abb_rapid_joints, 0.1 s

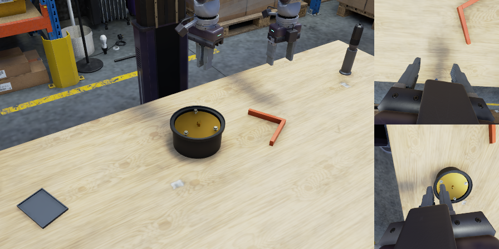R joints -6 30 44 89 1 17 -101, 410 -150 987, -1 0 -100, 96 29 -1, 16. L joints -6 66 -4 110 3 8 -3, 435 145 935, 1 -1 -100, -12 -99 0, 69. Torso joints 892. Base. Camera 1212 -706 1517, -67 41 -62, 52 85 0
T_ROB_R: MoveAbsJ [-6.0,30.2,44.3,89.0,1.0,16.5,-101.1], vmax, fine, tool0;
T_ROB_R: g_MoveTo 15.6;
T_ROB_L: MoveAbsJ [-6.4,66.5,-4.4,110.1,2.5,7.5,-3.1], vmax, fine, tool0;
T_ROB_L: g_MoveTo 69.3;
Set_torso [891.9];
Set_base [0.0,0.0,0.0];

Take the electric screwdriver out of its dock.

T_ROB_R: MoveAbsJ [-6.0,30.2,44.3,89.1,1.1,16.5,-101.3], vmax, fine, tool0;
T_ROB_L: MoveAbsJ [-1.0,64.6,-3.7,111.7,3.1,7.2,-9.3], vmax, fine, tool0;
T_ROB_L: g_MoveTo 74.0;
Set_base [0.1,0.0,0.0];
